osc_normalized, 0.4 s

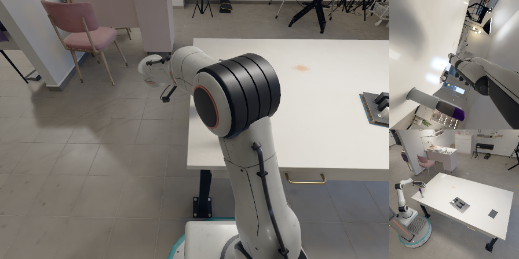R 540 16 143, -52 -80 -30, 84 -54 0, 0, tips 91 136 113, 33 114 149, 7 119 158, -19 112 150, -45 97 130. Base. Head 0 50. Camera 18 157 592, 64 0 -77, 0 -100 0

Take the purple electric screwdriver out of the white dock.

[-0.254, -0.182, 0.000, 0.011, 0.000, 0.001, 1.00, 0.000, 0.000, 0.000, 0.000, 0.000, 0.000, 0.000, 0.000, 0.000, 0.000, 0.000, 0.000, 0.000, 0.000, 0.000, 0.000, 0.000, 0.000, 0.000, 0.000]
